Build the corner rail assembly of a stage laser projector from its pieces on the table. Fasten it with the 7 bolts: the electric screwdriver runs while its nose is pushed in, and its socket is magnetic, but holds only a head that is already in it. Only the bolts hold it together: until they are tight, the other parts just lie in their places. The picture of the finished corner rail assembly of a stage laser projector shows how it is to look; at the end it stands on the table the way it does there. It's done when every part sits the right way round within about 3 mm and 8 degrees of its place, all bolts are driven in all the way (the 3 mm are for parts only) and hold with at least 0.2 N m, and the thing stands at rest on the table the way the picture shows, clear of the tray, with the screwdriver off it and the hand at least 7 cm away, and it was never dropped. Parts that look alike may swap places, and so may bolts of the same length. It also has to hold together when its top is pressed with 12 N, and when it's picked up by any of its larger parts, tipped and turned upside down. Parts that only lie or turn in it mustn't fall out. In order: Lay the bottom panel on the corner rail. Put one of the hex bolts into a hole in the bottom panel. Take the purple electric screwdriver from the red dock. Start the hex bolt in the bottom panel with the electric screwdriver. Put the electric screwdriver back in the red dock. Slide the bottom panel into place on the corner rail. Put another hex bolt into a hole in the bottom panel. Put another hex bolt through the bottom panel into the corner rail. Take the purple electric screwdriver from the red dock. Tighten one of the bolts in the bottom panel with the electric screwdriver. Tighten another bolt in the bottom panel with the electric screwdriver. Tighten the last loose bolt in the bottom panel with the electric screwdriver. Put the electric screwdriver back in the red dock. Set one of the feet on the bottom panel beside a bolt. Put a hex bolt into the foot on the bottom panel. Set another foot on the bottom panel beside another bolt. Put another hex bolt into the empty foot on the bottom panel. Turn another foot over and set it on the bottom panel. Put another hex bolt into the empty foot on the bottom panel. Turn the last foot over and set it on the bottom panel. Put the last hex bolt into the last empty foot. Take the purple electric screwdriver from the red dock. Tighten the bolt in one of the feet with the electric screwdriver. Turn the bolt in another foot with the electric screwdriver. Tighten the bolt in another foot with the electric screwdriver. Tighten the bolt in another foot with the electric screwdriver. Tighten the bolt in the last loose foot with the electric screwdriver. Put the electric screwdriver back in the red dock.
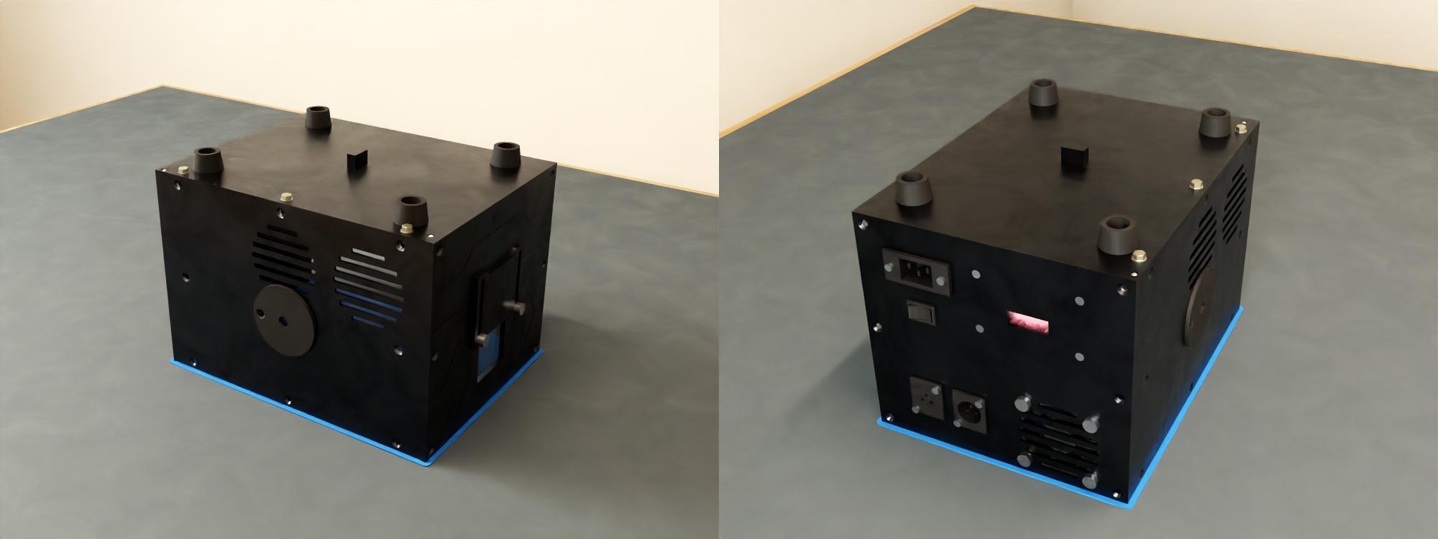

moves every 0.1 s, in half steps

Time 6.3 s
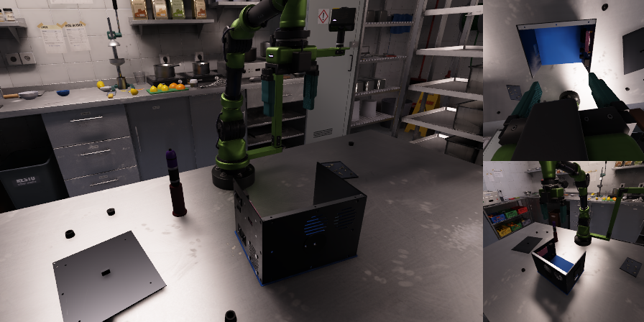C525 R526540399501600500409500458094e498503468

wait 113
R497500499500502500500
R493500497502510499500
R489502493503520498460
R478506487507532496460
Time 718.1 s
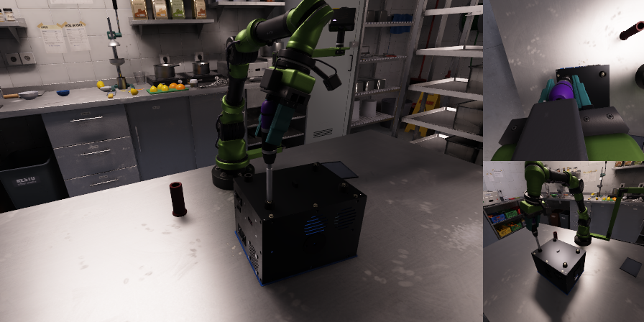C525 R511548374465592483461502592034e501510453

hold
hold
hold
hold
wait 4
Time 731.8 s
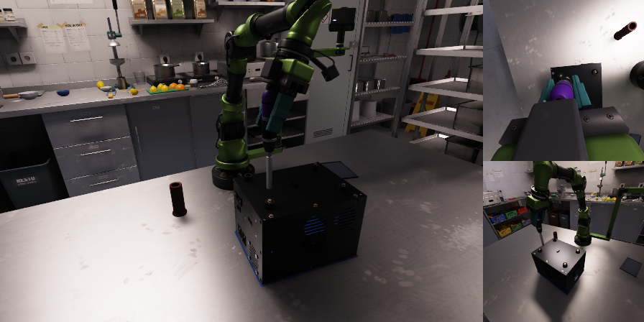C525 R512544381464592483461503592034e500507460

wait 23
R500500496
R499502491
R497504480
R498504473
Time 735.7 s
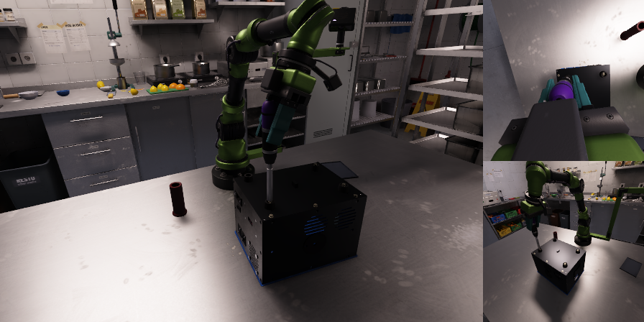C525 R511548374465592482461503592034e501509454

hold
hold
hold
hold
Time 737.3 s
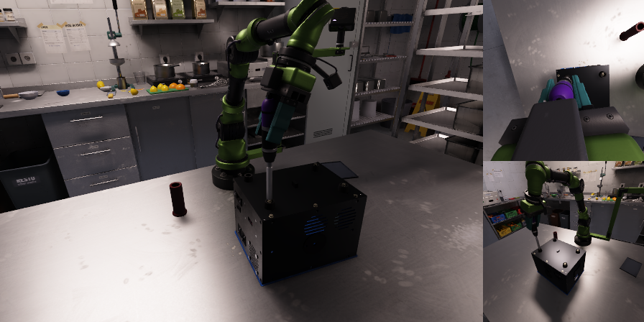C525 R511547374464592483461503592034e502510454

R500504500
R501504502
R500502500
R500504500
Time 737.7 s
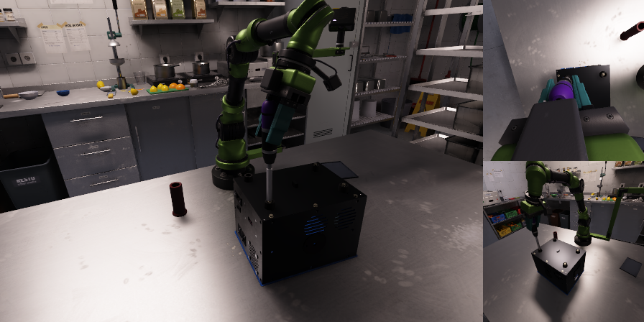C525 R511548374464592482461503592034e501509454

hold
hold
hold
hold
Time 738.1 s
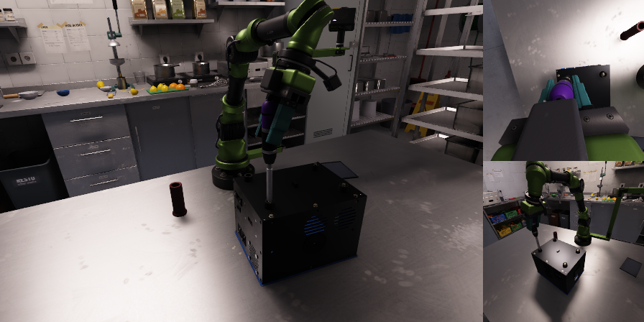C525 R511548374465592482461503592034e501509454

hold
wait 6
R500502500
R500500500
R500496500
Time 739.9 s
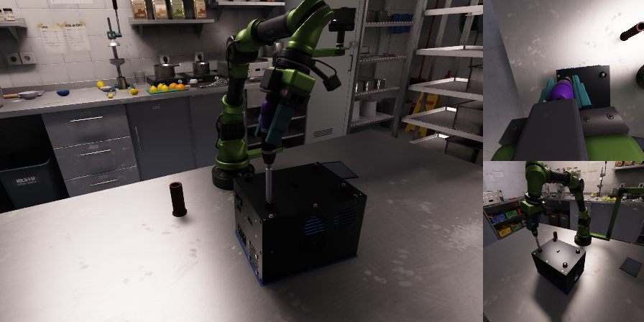C525 R511548374464592483461502592034e501510454

hold
hold
hold
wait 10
R500500500
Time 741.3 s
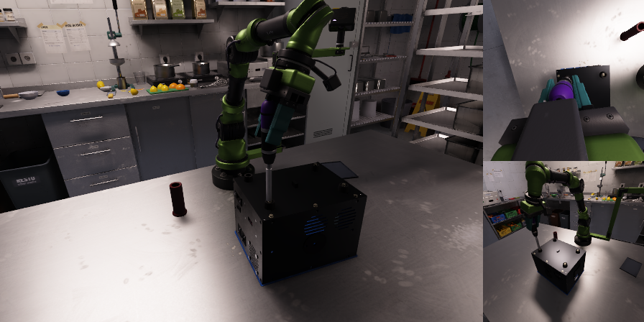C525 R511548374464592482461503592034e501509454

R500496500
R500494500
R500492500
hold
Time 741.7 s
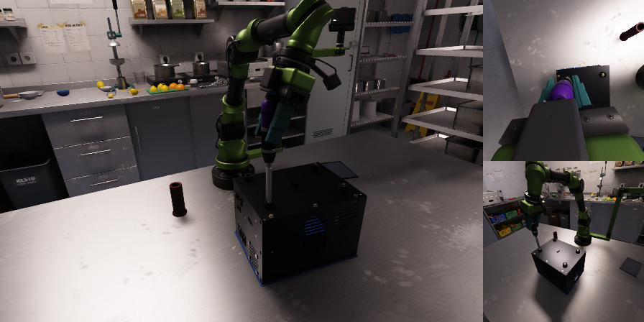C525 R511547374464592483461502592034e502510454

R502500499
R502504499
R501504502
R501504502
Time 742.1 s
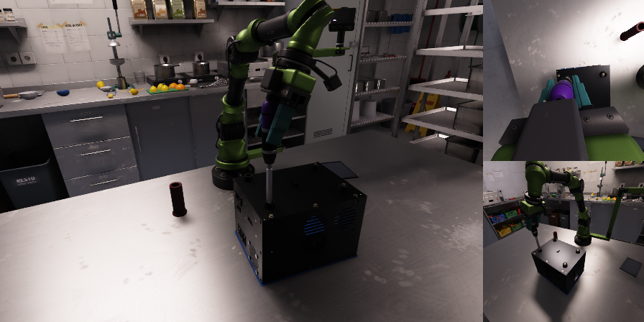C525 R511548374464592483461502592034e502510454

R500502500
hold
hold
hold
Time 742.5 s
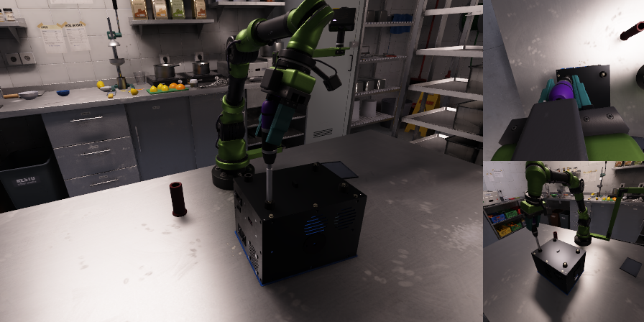C525 R511548374464592483461503592034e502510454

hold
hold
hold
hold
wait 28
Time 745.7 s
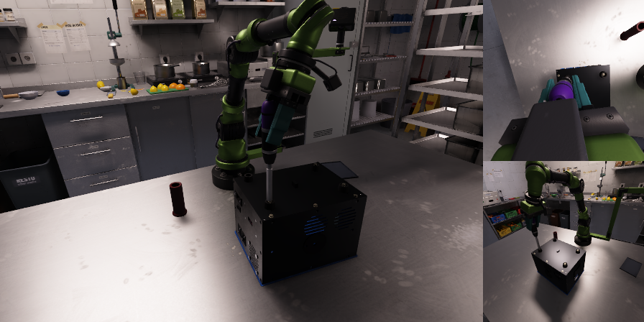C525 R511548374464592483461503592034e502510454

R500498500
R500494500
R500490500
R500486504
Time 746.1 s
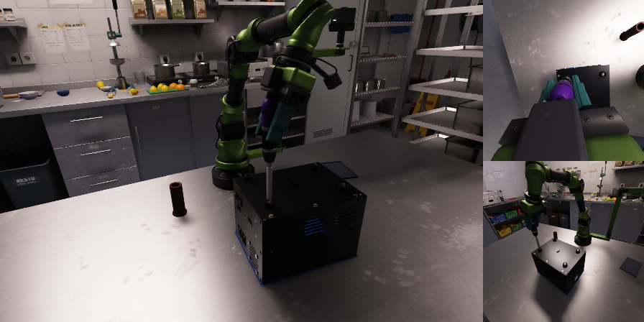C525 R511547374464592483461502592034e502510454

R502484511
R502484515
R501490521
R502494522
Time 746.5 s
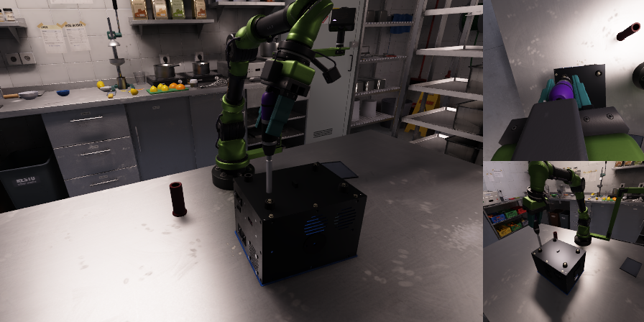C525 R511544377464592482461503592034e501508457

R504496521
R502498515
R501500509
R500498504500502500500
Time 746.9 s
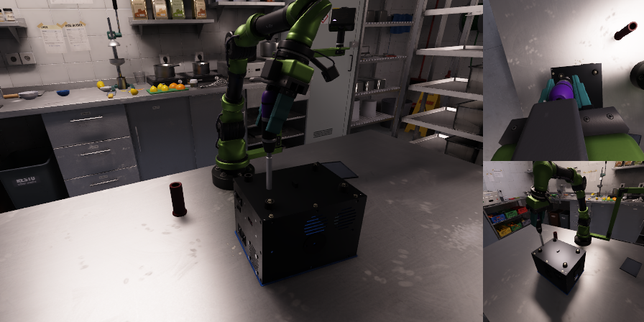C525 R512544381464592483461503592034e501507460

hold
hold
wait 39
R501500497
R500500493
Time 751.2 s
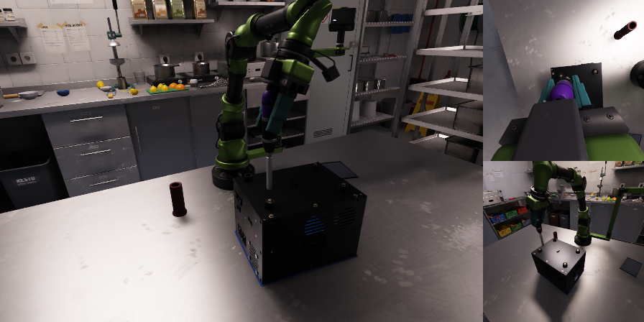C525 R512544381464592483462503593034e501507459

R499502487
R498504478
R499508475
R499510479
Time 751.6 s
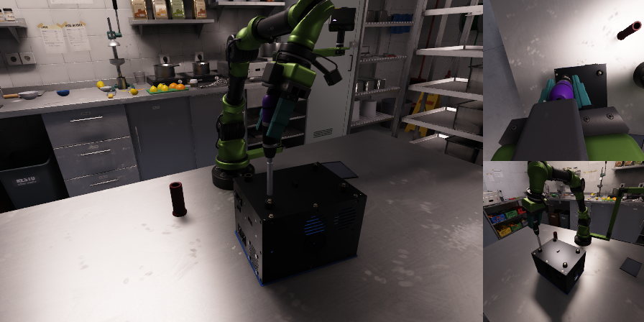C525 R512546376464592483462502593034e502509456

R499508487
R499508494
R501506497
R500506500
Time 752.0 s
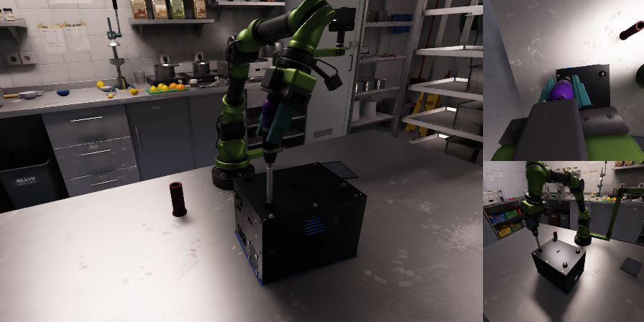C525 R511547375464592483462503593034e502510454

hold
R501502502
hold
hold
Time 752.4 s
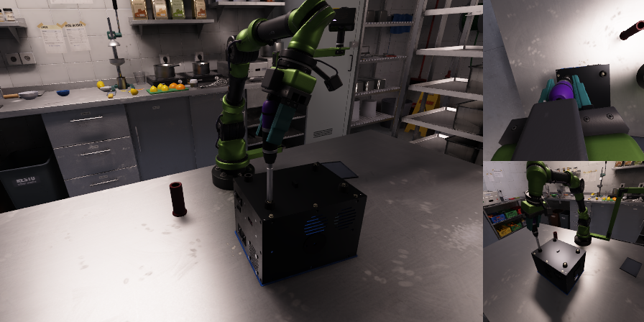C525 R511548375464592482462503593034e502509455

hold
hold
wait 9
R500500500
R500498500
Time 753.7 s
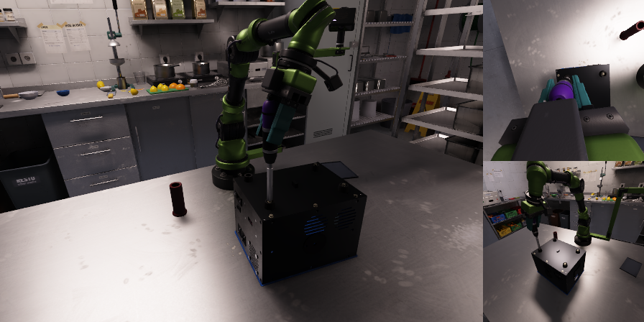C525 R511548375464592483462503592034e502509455

R500494500
R500492500
hold
R500498500
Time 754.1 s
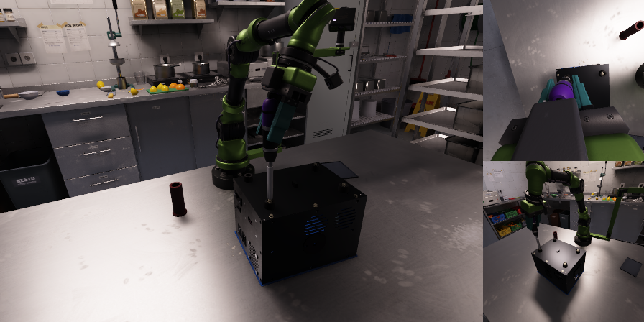C525 R512547375464592483462502593034e502510454

R500502500
R500504500
R500504500
R500502500
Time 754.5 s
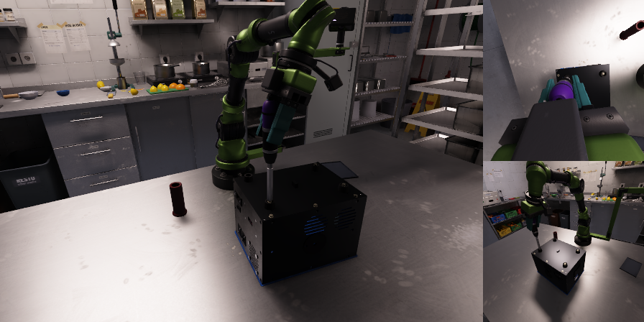C525 R511548375464592483462503593034e502509454

R500502500
hold
hold
hold
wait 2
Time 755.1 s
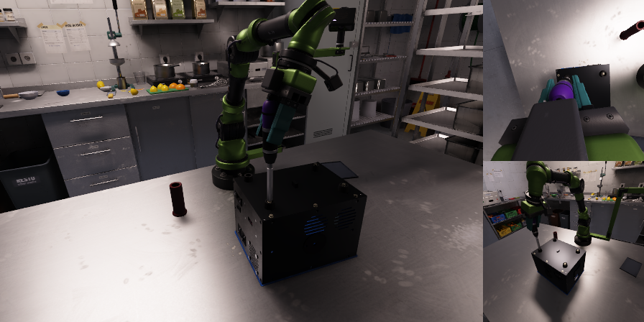C525 R511548375464592483462503593034e502509454

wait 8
R500500500
R500496500
R500494500
R500492500
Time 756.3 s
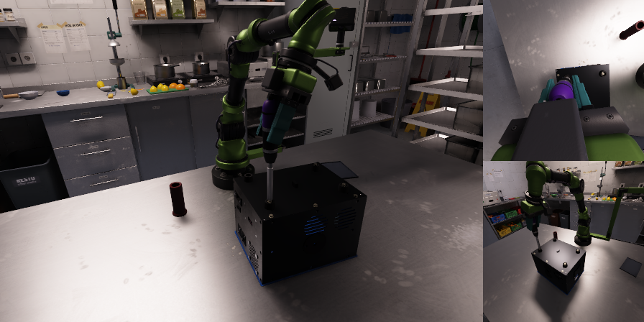C525 R512547375464592483462502592034e502510454

R500496500
R500500500
R500504500
R500504500
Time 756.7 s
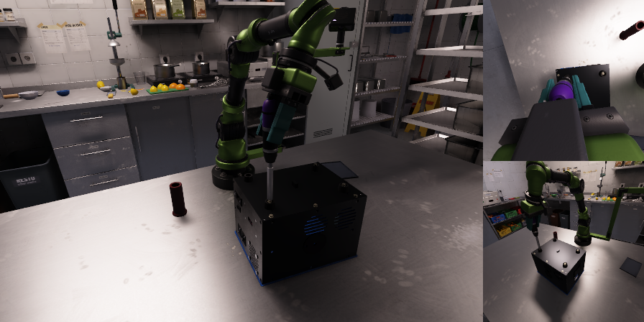C525 R512547375464592483462502592034e502510454

R500504500
hold
hold
hold
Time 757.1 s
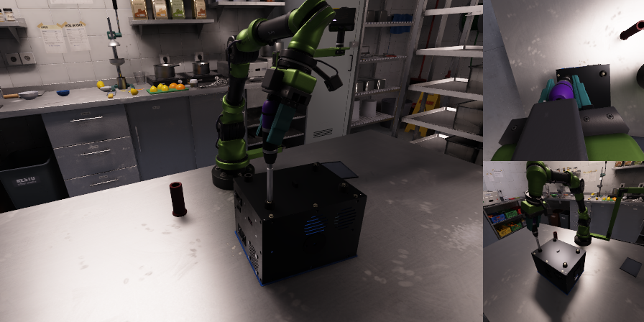C525 R511548375464592482462503593034e502509454

hold
hold
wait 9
R500500500
R500496500
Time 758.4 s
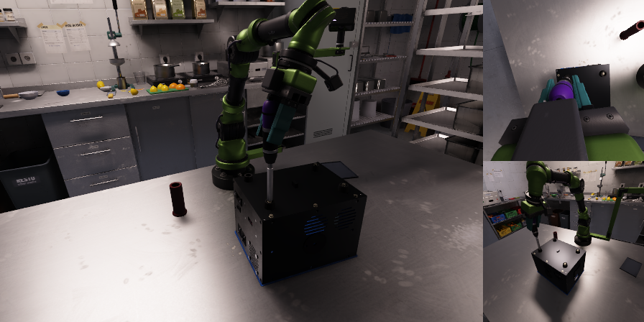C525 R512548375464592483462503592034e502509454

R500494500
R500492500
R500496500
R500502500
